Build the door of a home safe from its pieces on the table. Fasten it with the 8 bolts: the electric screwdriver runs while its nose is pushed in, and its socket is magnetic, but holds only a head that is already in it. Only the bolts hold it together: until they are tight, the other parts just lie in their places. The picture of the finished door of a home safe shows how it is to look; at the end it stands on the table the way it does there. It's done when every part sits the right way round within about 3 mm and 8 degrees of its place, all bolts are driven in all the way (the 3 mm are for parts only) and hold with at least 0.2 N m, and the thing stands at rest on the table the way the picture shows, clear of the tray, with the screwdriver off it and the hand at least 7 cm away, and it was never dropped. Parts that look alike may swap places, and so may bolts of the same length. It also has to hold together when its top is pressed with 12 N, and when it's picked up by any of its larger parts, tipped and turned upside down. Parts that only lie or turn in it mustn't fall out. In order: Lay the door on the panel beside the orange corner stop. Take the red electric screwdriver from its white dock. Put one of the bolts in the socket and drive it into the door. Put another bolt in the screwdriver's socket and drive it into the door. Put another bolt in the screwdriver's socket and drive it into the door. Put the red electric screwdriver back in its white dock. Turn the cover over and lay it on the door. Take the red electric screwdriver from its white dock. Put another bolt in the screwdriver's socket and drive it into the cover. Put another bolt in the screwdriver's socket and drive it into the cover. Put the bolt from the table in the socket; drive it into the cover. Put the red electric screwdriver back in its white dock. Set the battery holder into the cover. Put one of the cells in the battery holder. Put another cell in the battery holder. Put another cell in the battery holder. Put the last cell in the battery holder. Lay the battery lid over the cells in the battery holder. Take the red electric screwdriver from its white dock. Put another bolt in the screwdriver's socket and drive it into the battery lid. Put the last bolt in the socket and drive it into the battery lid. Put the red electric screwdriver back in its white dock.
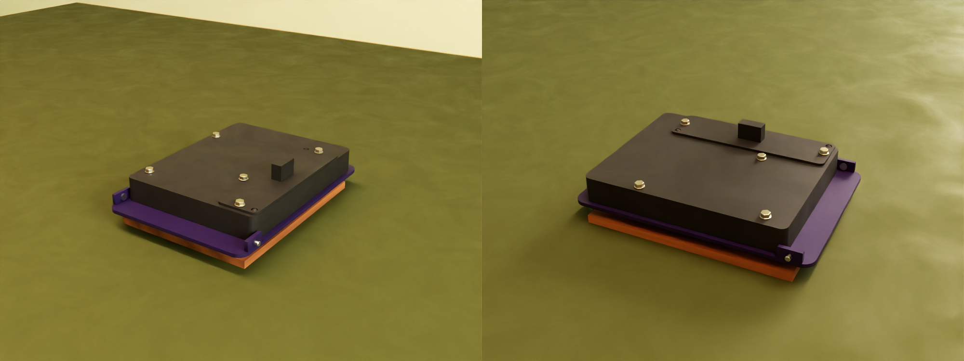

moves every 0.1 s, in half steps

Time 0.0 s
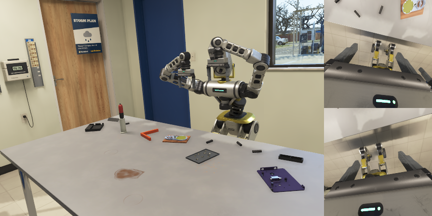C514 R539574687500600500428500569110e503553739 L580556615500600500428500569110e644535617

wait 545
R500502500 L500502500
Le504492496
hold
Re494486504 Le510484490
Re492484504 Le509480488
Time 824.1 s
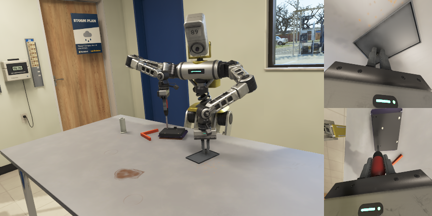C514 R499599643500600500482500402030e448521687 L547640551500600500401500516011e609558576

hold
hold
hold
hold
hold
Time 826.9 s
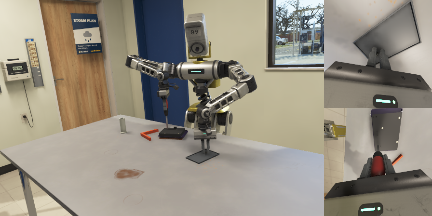C514 R499599643500600500482500402030e448520687 L547640551500600500401500516011e609558576

R498498500500492500500
R498496500
R500492500
R500488500
R500488500
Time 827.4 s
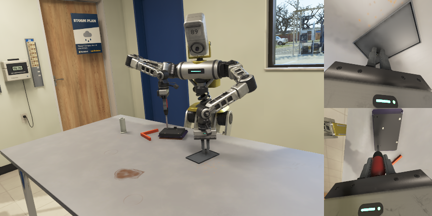C514 R499598643500600500485500401030e448520688 L547640551500600500401500516011e609558576

hold
hold
hold
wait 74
R500498500
R500490500 L500500504
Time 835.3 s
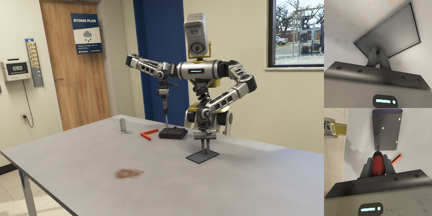C514 R499598643500600500485500401030e448519688 L547640551500600500401500516011e609558576

R500480500 L500500508
R500470500 L503500512
R500466500 L505500516
R500468500 L505500518
R500472500 L503500516
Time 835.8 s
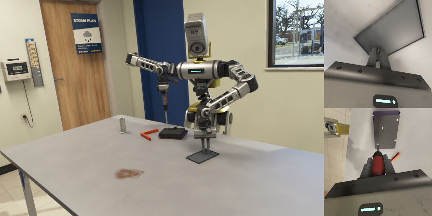C514 R499590643500600500485500401030e448517690 L548640555500600500401500516011e611557576

R500482500 L501502512
hold
R500498500
L500502500500500500489
hold
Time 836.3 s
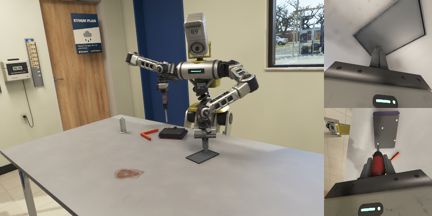C514 R499589643500600500485500401030e448516691 L548640556500600500401500516001e611557576

hold
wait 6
L500498500
L500494500
L500486500
L500480500
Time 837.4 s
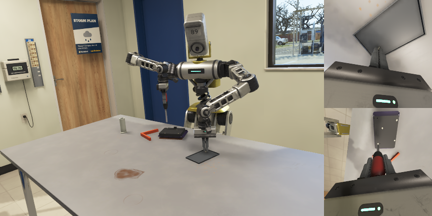C514 R499589643500600500485500401030e448516691 L548639556500600500401500517002e612557576

L500482500
L500488500
L500492500
hold
hold
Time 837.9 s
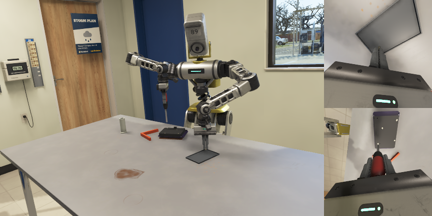C514 R499589643500600500485500401030e448516691 L548636556500600500401500516002e613555575

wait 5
R502498498 L500498502
R510496490498500496500 L500494504502504502500
R519490479496500492500e506496490 L500488508502512506500
R532486464493500486500 L501482516502524510500e524486499
R544480452491502480500 L501480528503536516500
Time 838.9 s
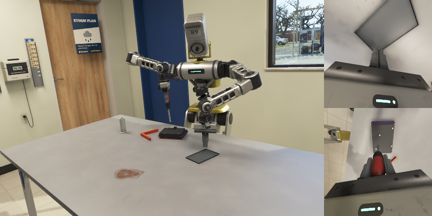C514 R503587638506600497485498401030e449516689 L548634558496600501403496525002e615554575

R555476437487502475500e509502470 L502480540505548522500
R563470427485502471500 L502480548505558526500
R568468423485502469500 L500480550503564530500
R569470425485502469500e512512457 L500482552500564532500
R565474429485502473500 L502482552498564534500
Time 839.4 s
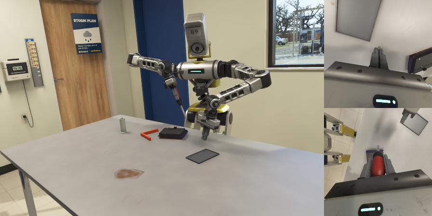C514 R521579618533593484481490402030e452518679 L548628571472595512438473573002e629554578

R557482439487502477500 L502480552494562536500
R540492458491500484500 L502480552490562537500
R525500475494500490500 L502478552488560539500
R519502481496500494500 L502478552486558541500
R515504483498502494500 L502480552482556541500
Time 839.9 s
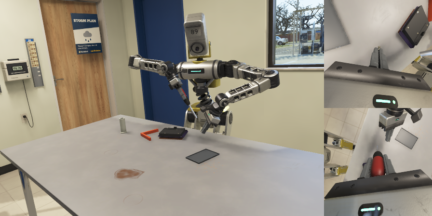C514 R530578609543587478480486403030e454521671 L549622585450583523496471596002e643555584

R512506489 L502480552478554543500
R508508496e506498494 L502480552478552543500
R506508496 L504480544480544539500
R506508496498500498500 L504482536483536531500
R506506498 L501488524487526523500
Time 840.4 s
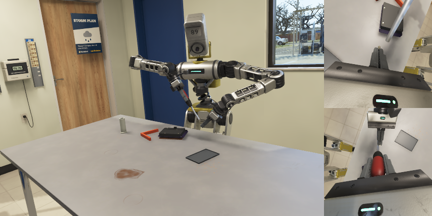C514 R532581607545586477479485403030e456522669 L549617597435569532541495591002e652557590

R502504500 L501494516491516514500
R502504498 L500498508
L500500502500502502500
R502500500 Le498494496
hold
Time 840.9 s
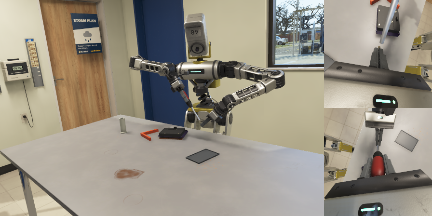C514 R533582607545586477479485403030e456523668 L549617598434567534545500589002e653557590

hold
R500498500
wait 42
R498504496502498500500
R494512492504496498500
R496516492504498498500
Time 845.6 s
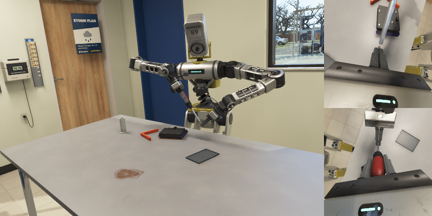C514 R532583606546586479480487403030e456525667 L549617598434567534545500589002e653557590

R500512494
R504506498 L502498502
R504504500
R502504500 L500500500
R502504500
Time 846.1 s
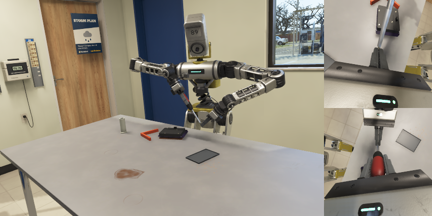C514 R533585605546586480480488403030e456526666 L550617598434567534545500589002e654556590

R502502500506512496500e504492498
R502502500518532491500
R502500500524544489500
R502500500526548489500
R502500500526548489500
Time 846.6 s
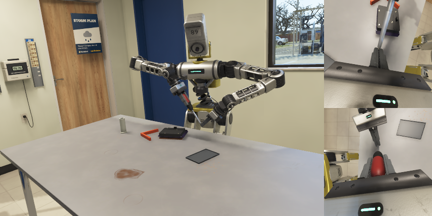C514 R533586605546586480449507414030e457523666 L549617598434567534545500589001e653556590

R500498500526548489500e506480500
R498498500526550489500
R498498500526550489500
R498500500526548489500
R498498500526548489500e508480502
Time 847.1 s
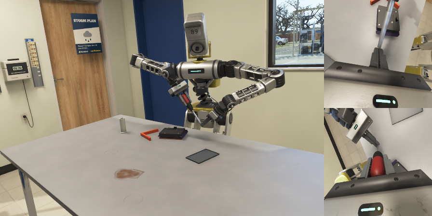C514 R533586605546586480422529445030e459519666 L549617598434567534545500589001e653556590

R498498500526548489500
R500498500526550489500
R500498500526550489500e512478501
R500498500526548489500
R500498500520536491500
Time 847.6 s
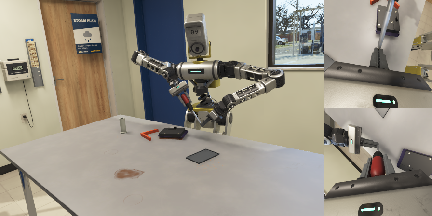C514 R533586605546586480412547497030e461514666 L550617598434567534545500589002e653556590

hold
R500500500502504500500
L500500500
hold
hold
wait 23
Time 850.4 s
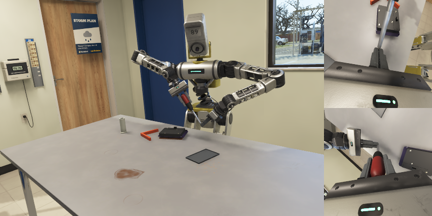C514 R533586605546586480412547501030e462514666 L549617598434567534545500589002e653556590

L500500500498500500514
L500500500498500500508
hold
R498496500
R496492502
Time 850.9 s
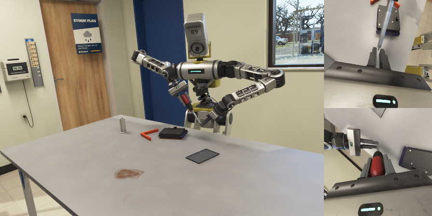C514 R533586605546587480412547501030e462513666 L549617598434567533545500589010e653556590

R492488508500500502500 L506498498
R491486518502500506500 L514494493500500498503
R486488533507500514500 L523490481496500490500
R482492549511500524500e521452517 L531488469491500482504
R483500567516500533500 L540488452485502469500
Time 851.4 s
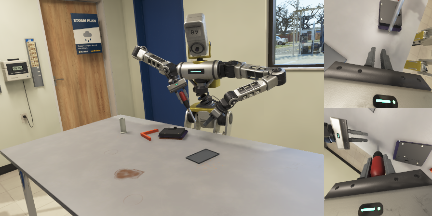C514 R529583614534593485406535504030e463507670 L555615593440574530545500589016e655554591

R484508579518500539500 L547490440478502455503
R482518579518500541500 L551490430471500443500
R483524571516500537500e556452493 L550492424467498437500
R489528555513500527500 L545492428467500441500
R494530536509500518500 L539490438474500449500
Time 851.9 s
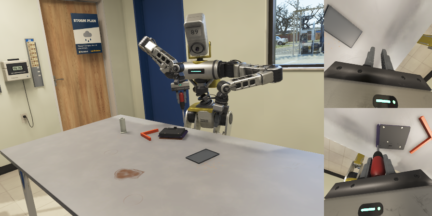C514 R525589632503600499400503506030e476494669 L568612575485599508546500589019e648549585

R497532518504500510500 L528492455480500463500
R498528508 L519494471487500477500
R500522502 L509498486493500488500
R500512500 L504498496
R500506500
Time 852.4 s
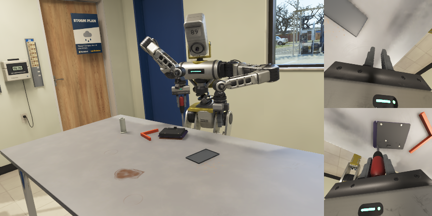C514 R525595633500600500400500506030e479495665 L571611570500600500545500589019e642548582

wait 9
R500498500
hold
hold
hold
hold
hold
hold
hold
hold
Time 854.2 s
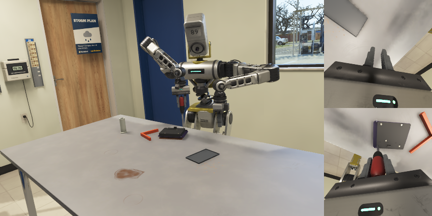C514 R525596633500600500400500506030e479495665 L571611570500600500545500589019e642548582

hold
hold
hold
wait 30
R500500500
R500504500
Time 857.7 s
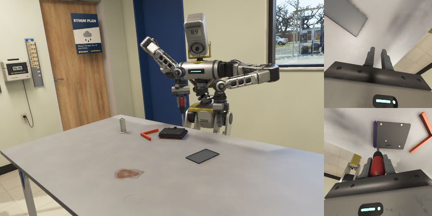C514 R525596633500600500400500506030e479495665 L571611570500600500545500589019e642548582

R500506500
R500504500
hold
R500500500
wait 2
R500500498
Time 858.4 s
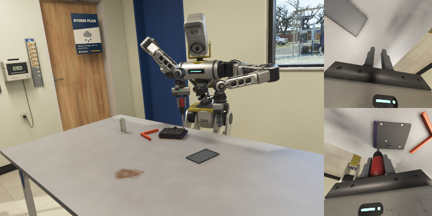C514 R525597633500600500400500506030e480495664 L571611570500600500545500589019e642548582

hold
hold
R498498500
hold
R500500500
